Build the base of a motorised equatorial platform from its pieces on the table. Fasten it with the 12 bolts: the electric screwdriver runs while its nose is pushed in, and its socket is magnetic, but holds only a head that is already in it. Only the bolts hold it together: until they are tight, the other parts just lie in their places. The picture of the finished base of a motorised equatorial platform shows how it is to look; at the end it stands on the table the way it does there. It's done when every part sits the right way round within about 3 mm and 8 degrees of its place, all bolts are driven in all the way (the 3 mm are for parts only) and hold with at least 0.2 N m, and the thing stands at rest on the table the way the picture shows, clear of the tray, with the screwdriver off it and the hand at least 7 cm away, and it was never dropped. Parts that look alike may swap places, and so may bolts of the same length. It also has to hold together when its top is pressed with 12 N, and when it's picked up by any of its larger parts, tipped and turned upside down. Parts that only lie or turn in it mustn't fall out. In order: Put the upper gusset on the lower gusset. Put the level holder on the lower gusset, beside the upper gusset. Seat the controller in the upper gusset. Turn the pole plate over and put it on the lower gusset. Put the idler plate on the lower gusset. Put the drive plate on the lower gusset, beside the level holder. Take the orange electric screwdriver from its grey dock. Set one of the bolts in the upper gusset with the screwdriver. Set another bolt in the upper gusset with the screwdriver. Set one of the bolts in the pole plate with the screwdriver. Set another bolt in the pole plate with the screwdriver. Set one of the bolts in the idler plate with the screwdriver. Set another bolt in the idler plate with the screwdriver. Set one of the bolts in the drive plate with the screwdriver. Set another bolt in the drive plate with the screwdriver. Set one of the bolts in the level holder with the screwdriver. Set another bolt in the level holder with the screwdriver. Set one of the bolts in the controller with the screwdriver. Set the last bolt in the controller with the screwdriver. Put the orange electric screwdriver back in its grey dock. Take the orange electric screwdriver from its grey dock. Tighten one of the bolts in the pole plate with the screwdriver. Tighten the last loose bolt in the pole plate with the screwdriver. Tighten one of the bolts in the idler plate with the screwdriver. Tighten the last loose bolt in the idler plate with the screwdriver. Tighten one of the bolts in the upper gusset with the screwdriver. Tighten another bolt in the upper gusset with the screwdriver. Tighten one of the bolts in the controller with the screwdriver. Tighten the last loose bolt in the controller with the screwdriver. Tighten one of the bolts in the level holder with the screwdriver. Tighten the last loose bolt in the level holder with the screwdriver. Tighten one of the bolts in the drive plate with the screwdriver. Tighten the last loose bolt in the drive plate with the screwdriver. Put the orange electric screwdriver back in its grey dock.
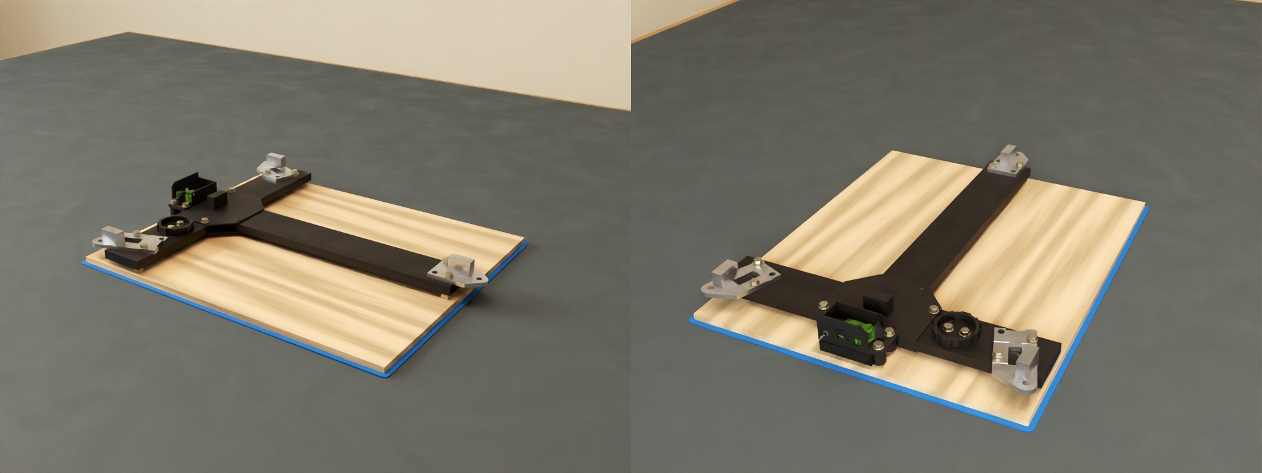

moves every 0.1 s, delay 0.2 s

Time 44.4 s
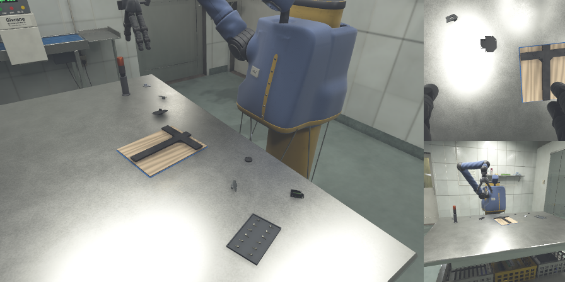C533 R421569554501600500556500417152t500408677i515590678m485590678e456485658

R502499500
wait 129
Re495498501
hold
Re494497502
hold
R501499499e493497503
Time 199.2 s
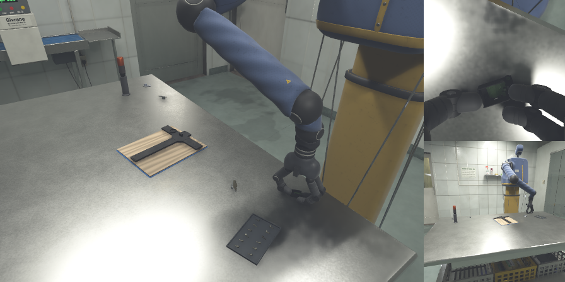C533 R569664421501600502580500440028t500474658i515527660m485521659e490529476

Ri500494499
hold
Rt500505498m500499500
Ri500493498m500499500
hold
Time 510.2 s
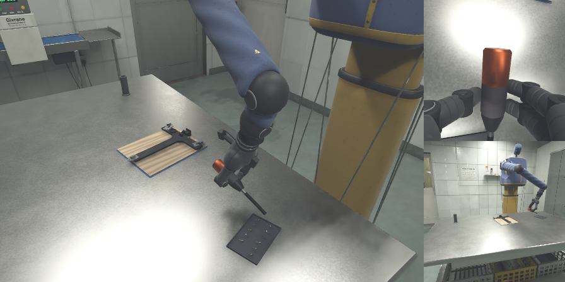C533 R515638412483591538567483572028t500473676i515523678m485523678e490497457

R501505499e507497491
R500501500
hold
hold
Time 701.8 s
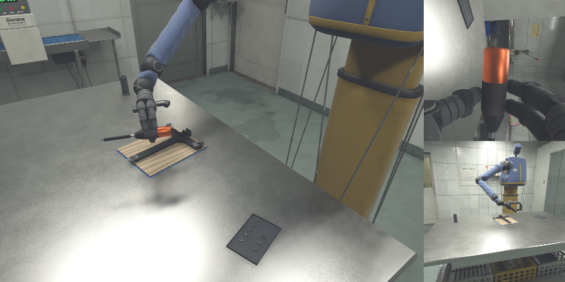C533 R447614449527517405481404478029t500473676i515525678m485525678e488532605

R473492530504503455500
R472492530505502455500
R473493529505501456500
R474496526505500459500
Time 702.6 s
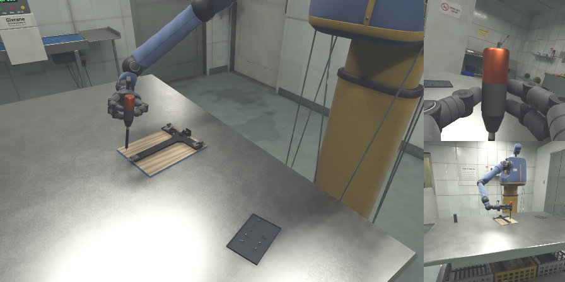C533 R424612474529494405405490471029t500473676i515525678m485525678e493544599

R499509501501499495500
R501506499
R502503499
hold
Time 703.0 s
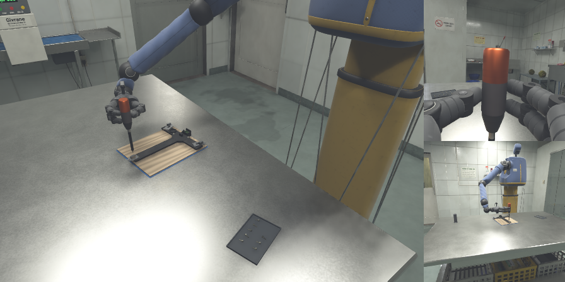C533 R422617476530492405405502470029t500473676i515525678m485525678e491545594

hold
Ri500484495
hold
hold
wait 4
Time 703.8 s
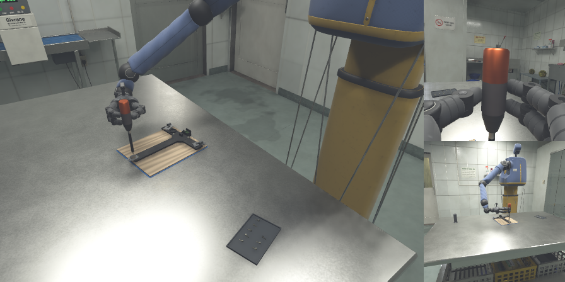C533 R422617476530492405405501470029t500473676i515525678m485525678e491545593

Rt500520492
hold
hold
hold
hold
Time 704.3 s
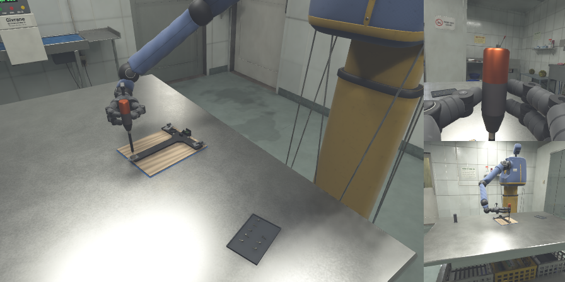C533 R422617476530492405405501470029t500474676i515525678m485525678e491545593

hold
R501498499
R500499497
R500500495
R500500495
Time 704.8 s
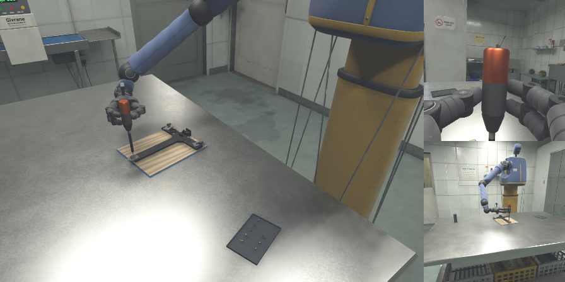C533 R422618475530492405405501470029t500474676i515525678m485525678e490545592

R501500497
R501500500
R502500501
R502500500
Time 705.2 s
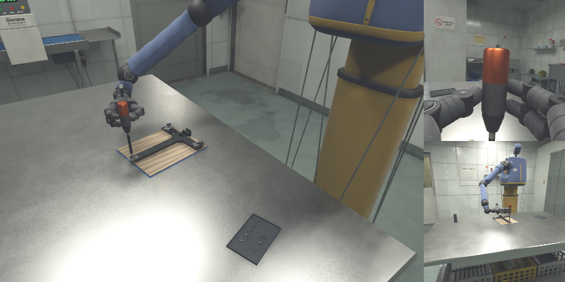C533 R422619474530492405405501470029t500474676i515525678m485525678e490546591

R502500499
R501500499
R501500500
hold
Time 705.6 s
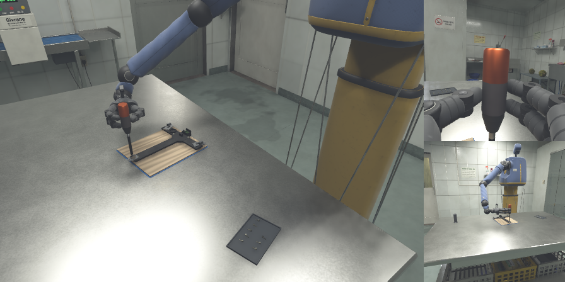C533 R422620474530492405405501470029t500474676i515525678m485525678e490546590

R502500500
hold
R503500499
R502500499
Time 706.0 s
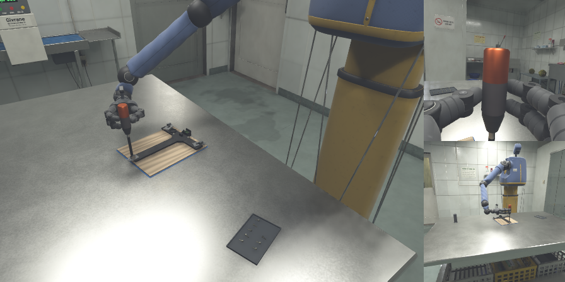C533 R421621474530492405405501470029t500474676i515525678m485525678e490546589

hold
R502500500
R503501500
R502497500
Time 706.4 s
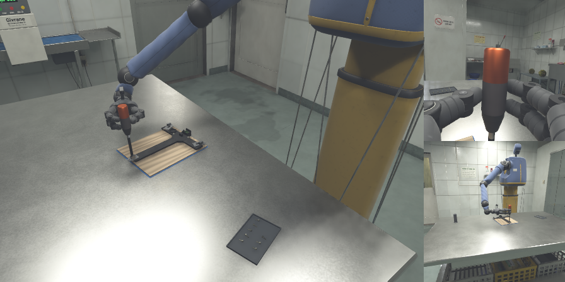C533 R421621474530492405405501470029t500474676i515525678m485525678e490547588

hold
hold
hold
hold
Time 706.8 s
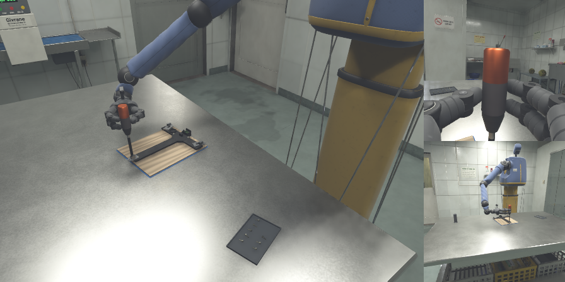C533 R421621474530492405405502470029t500474676i515525678m485525678e490547588

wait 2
R502498499
R502500499
R502502499
R502503500
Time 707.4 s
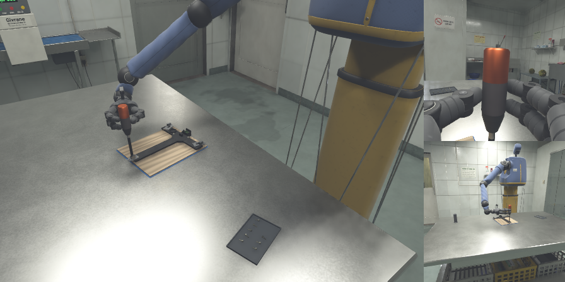C533 R422621474530492405405501470029t500474676i515525678m485525678e490547588

hold
hold
R502502500
hold
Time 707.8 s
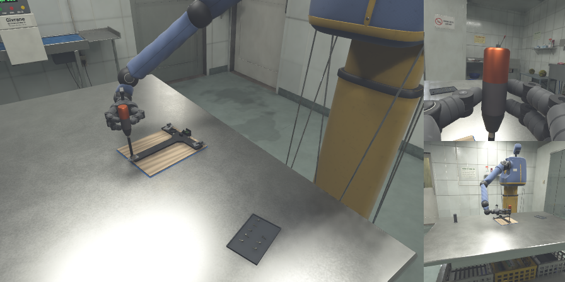C533 R421622474530492405405501470029t500474676i515525678m485525678e489547587

hold
hold
hold
hold
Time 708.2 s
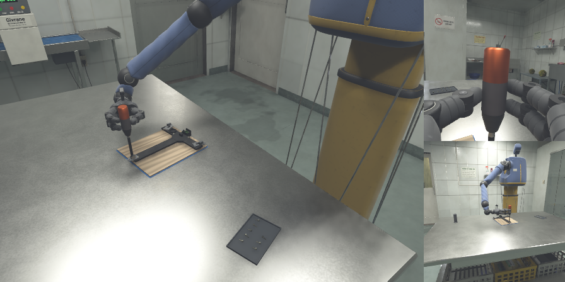C533 R421622474530492405405501470029t500474676i515525678m485525678e489547587

hold
R502502500
hold
R503501500
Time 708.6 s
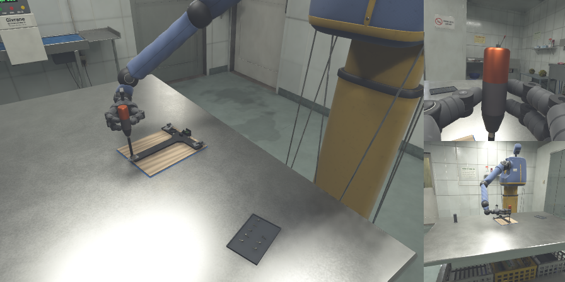C533 R421622474530492405405501470029t500474676i515525678m485525678e489547587

hold
hold
hold
Re495502481
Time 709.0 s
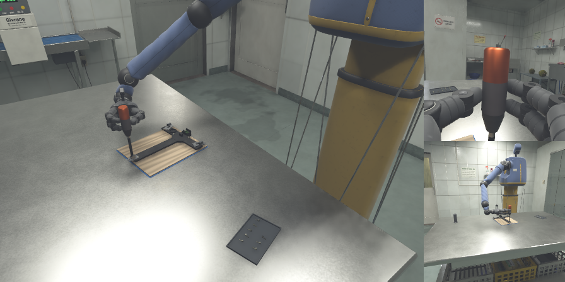C533 R422622474530492405405501470029t500474676i515525678m485525678e489547587

R502500500
R502498499
R502495500
R504490499
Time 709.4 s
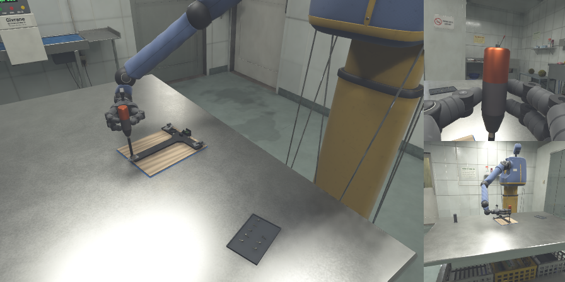C533 R421622474529492405404502470029t500474676i515525678m485525678e489548584

R505487498
R505486498
R505490499
hold
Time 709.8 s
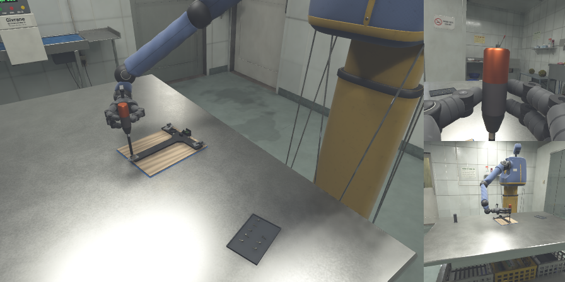C533 R422619473530492405405501470029t500474676i515525678m485525678e490547588

hold
hold
hold
hold
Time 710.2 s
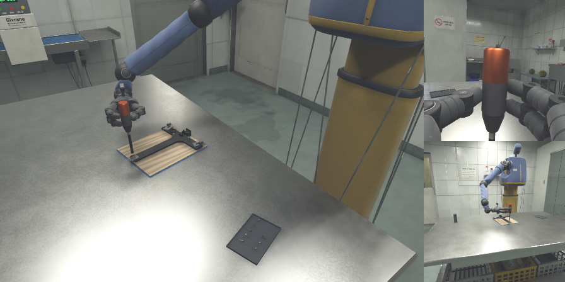C533 R423617473530492405405501470029t500474676i515525678m485525678e490547589

hold
hold
hold
hold
hold
hold
Rt500520493
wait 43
R502496499
R503494499
R504493498501500501500
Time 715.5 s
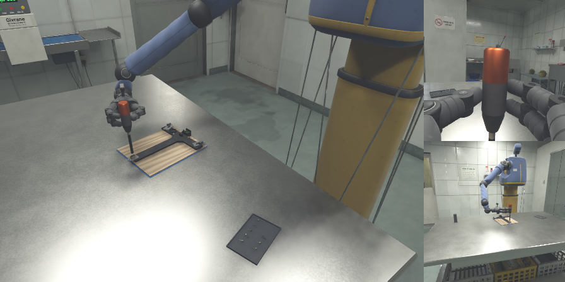C533 R423617473530492405405501470029t500474676i515525678m485525678e490547589

R506491496503500503500
R509489493505500504500
R514490488508500506500
R517493484510499508500
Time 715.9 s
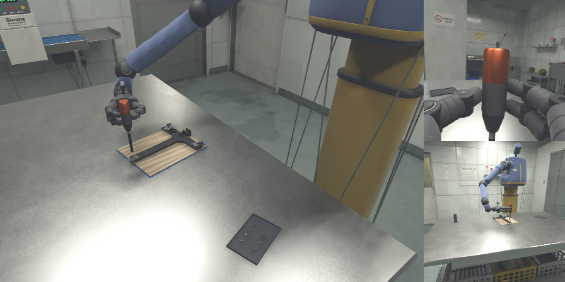C533 R424615472530496405405500470029t500474676i515525678m485525678e491546592

R519497482512499509500
R520499479513499510500
R520502479514499510500
R520503479514498510500
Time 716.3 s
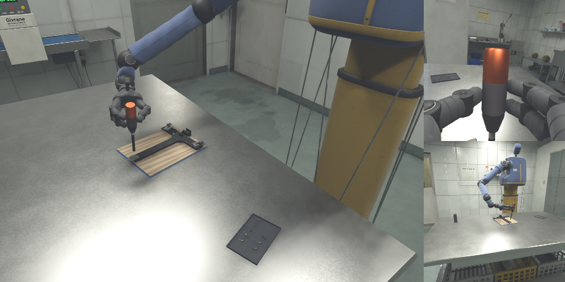C533 R432615463530518406406492468029t500474676i515525678m485525678e494543601

R520504480514498509500
R520505480515498509500
R520506480515497510500e488489492
R520507479514497510500
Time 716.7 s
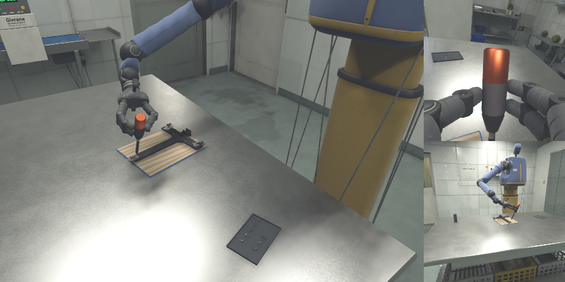C533 R439618455529539412408487464029t500474676i515525678m485525678e492541602

R520509478514497509500
R521510477515496509500
R521511477515496509500
R521511477515496508500
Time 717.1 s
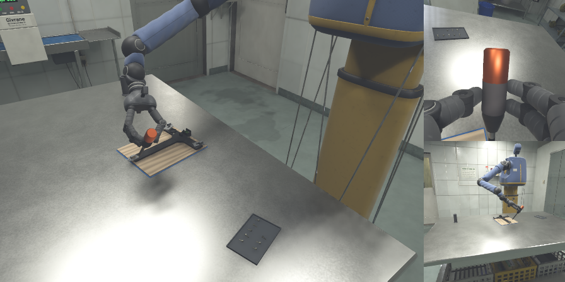C533 R447623446525560424411483457029t500474676i515525678m485525678e488538598

R522512478515495508500
R521512478515495508500e486499462
R522512477515495508500
R522512477515495508500
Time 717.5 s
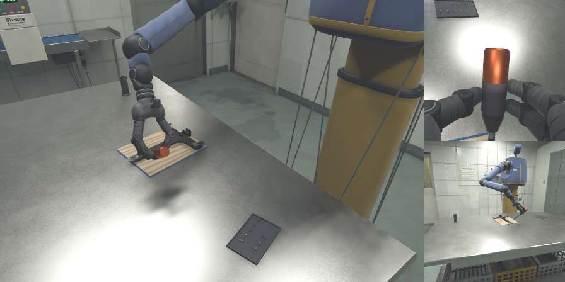C533 R456631437521578441417483447029t500474676i515525678m485525678e483538586

R521514477515495507500
R521515476515495507500
R521515477516495506500
R520516478516495506500
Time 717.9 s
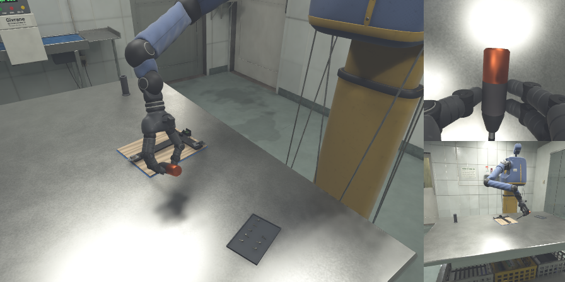C533 R464638427516591461423487438029t500474676i515525678m485525678e478539566

R519516479515495506500e498498437
R518516482514495505500
R515516486511496504500
R512517490508497503500
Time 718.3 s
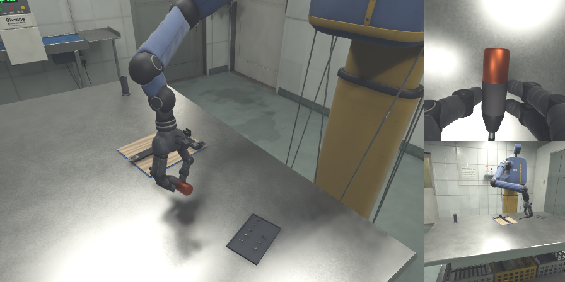C533 R473647418509599486430496429029t500474676i515525678m485525678e477540535

R508515495505498502500
R505511496
R502507499501500501500
R502503500
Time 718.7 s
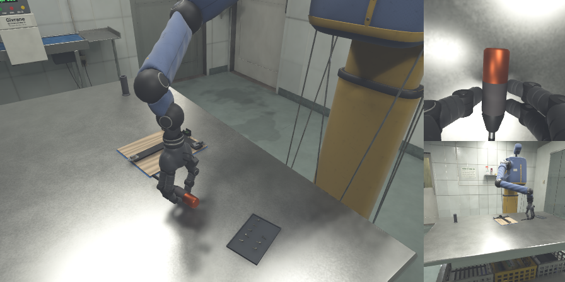C533 R476654415507600494432500427029t500474676i515525678m485525678e479541525

hold
hold
hold
hold
hold
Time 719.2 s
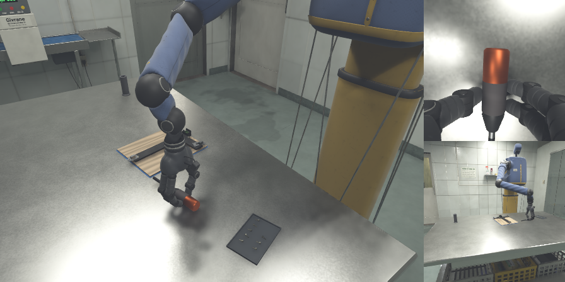C533 R476656415506600494432500427029t500474676i515525678m485525678e480542524

hold
R501498500
R501499499
R501500499
R501500500
R501500501
R501500500
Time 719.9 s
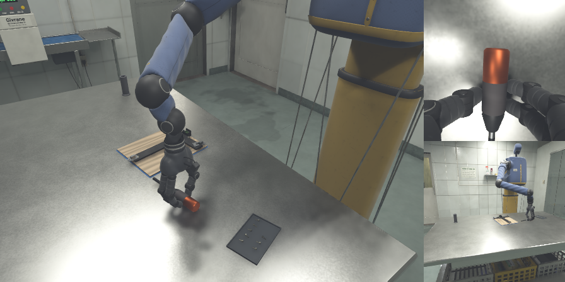C533 R476657415506600494432500427029t500474676i515525678m485525678e480543524

R501500500
R501500500
R501500500
R501497500
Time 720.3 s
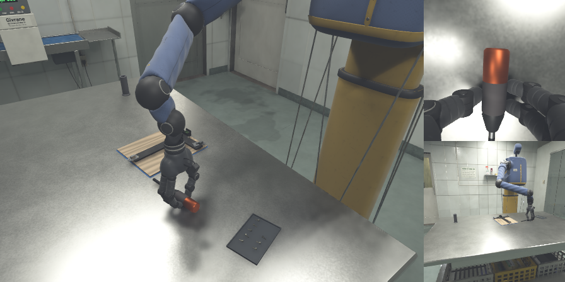C533 R476658415506600494432500427029t500474676i515525678m485525678e480543524

hold
hold
hold
hold
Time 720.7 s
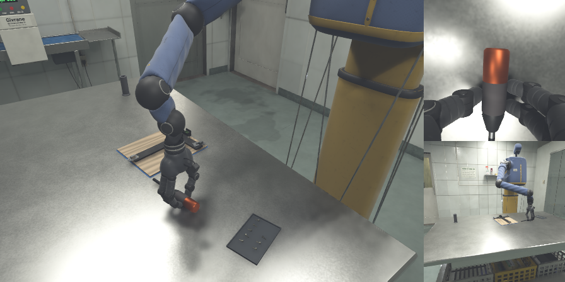C533 R476658415506600494432500427029t500474676i515525678m485525678e480543523

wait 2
R501499500t500512496i500490497m500490497
Rt500502500i500498500m500498500
Rt500499500i500501500m500501500
Rt500498500i500503500m500503500
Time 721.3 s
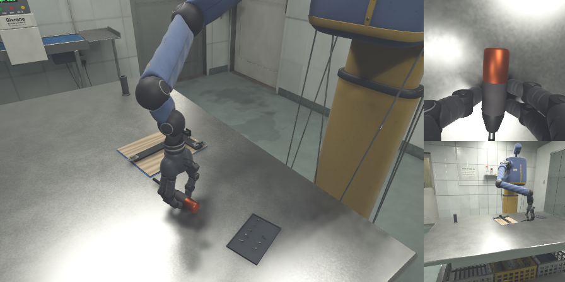C533 R476658415506600494432500427030t500473676i515525678m485525678e480543523

Rt500497500i500504500m500504500
Rt500497500i500504500m500504500
hold
Ri500502500m500502500
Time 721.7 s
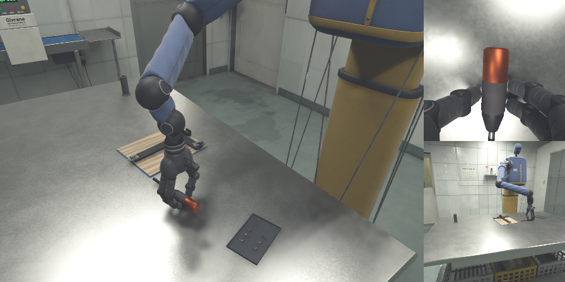C533 R476658415506600494432500427037t500469677i515529678m485529678e480543523

R502498500t500499500
hold
Rt500499500
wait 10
R501499500501500501500
R501500500502500502500
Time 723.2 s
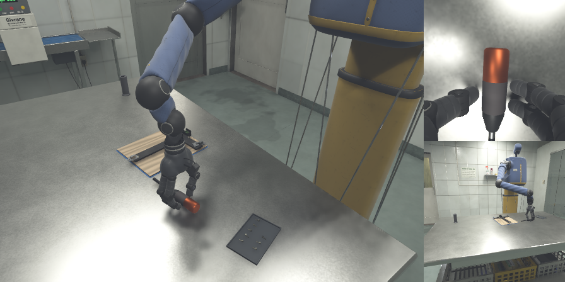C533 R476658415506600494432500427041t500467677i515531679m485531678e480543524

R501500500503499503500
R501501500503499503500
R502500499502499503500
R502499500
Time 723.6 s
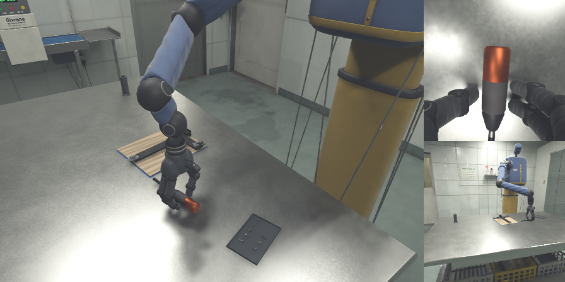C533 R475659415503600498433500426041t500467677i515531679m485531678e481543521

hold
hold
hold
hold
hold
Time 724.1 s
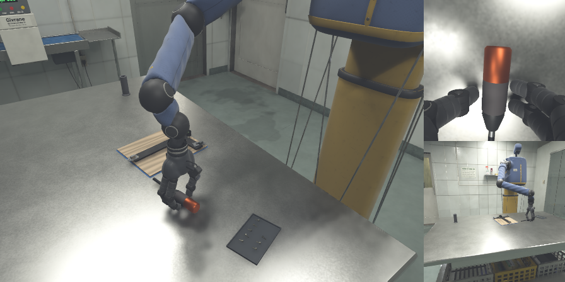C533 R476659415501600499433500426041t500467677i515531679m485531678e481543520

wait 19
R501499500
R501500499t500503500i500496500m500497500
Rt500505500i500494500m500494500
Rt500505500
Rt500505500i500494500m500494500
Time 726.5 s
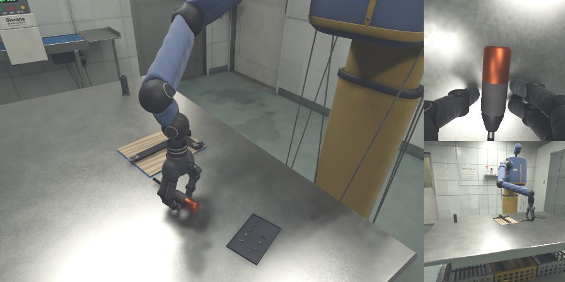C533 R476659415501600499433500426037t500469677i515528679m485529678e481543520

Rt500500499i500498500m500494500
Rt500503499i500497499m500498499
Rt500511496i500491497m500492497
Rt500520494i500485495m500487495
Rt500523492i500483494m500484495
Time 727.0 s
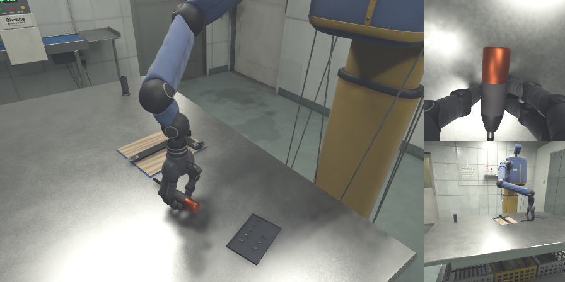C533 R475659415501600499433500426031t500472676i515525678m485525678e481543520

Rm500484495
Rt500521492i500483494
hold
hold
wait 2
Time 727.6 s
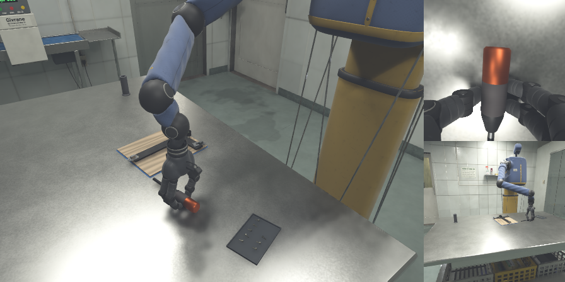C533 R476659415501600499433500426029t500473676i515524678m485524678e481543520

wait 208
Ri500484495
hold
hold
hold
hold
hold
hold
hold
hold
hold
hold
hold
hold
hold
hold
hold
hold
hold
hold
hold
hold
hold
hold
hold
hold
hold
hold
hold
hold
hold
hold
hold
hold
hold
hold
hold
hold
hold
hold
hold
hold
hold
hold
hold
hold
hold
hold
hold
hold
hold
hold
hold
hold
hold
hold
hold
hold
hold
hold
hold
hold
hold
hold
hold
hold
hold
hold
hold
hold
hold
hold
hold
hold
hold
hold
hold
hold
hold
hold
hold
hold
hold
hold
hold
hold
hold
hold
hold
hold
hold
hold
hold
hold
hold
hold
hold
hold
hold
hold
hold
R501498500
R501495500e497495497
R502491500e494489497
R506486498499500500500e492486500
R512483496497500501500
R520483493495500501500
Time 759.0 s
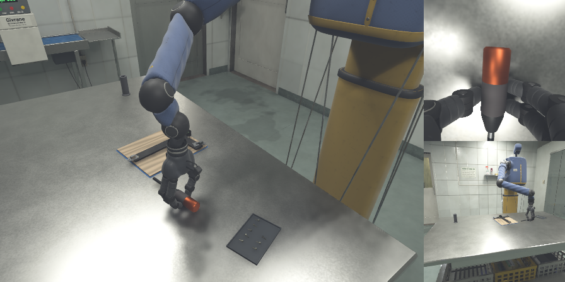C533 R476658415501600499433500426029t500473676i515524678m485524678e479540520

R527484490493500501500
R534487487490500502500
R540490484488501502500
R542491483487500502500
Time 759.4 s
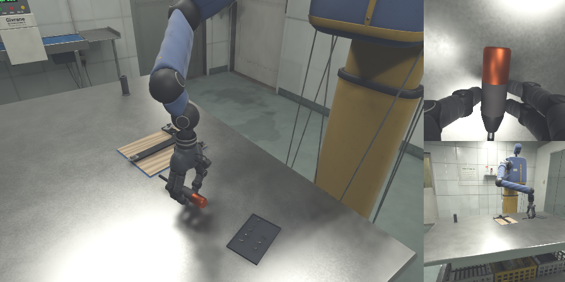C533 R483652412500600492433494426029t500473676i515524678m485524678e478539524

R543492483486500502500
R544493483486500502500
R545494483486500502500
R544495483486500503500
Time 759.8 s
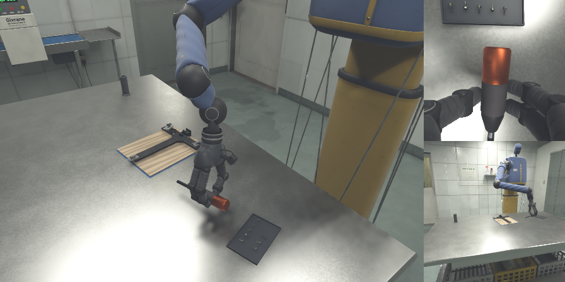C533 R503648403496596471433476430029t500473676i515524678m485524678e482548534

R544495484486500503500
R545494485485500503500e514518518
R546494484485500503500
R547495484486499503500
